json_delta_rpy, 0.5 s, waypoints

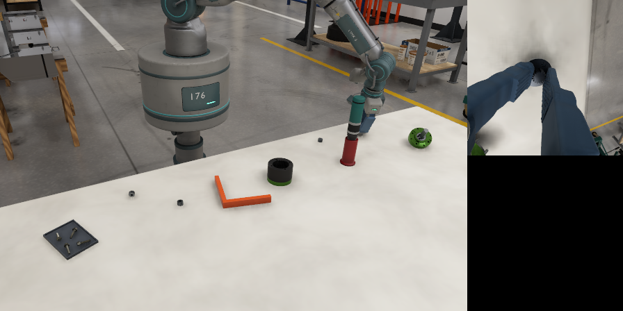R 464 494 29, -26 13 -96, -84 45 29, 17. Base. Camera 1380 -500 635, -77 40 -50, 46 89 1

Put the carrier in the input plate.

{"arm": {"position": {"x": -0.9, "y": 0.5, "z": 15.9}, "rotation": {"roll": 0.3, "pitch": -0.2, "yaw": -0.4}, "grip": 0.11}, "base": {"forward": -0.6, "left": 0.9, "turn_left": 0.0}}
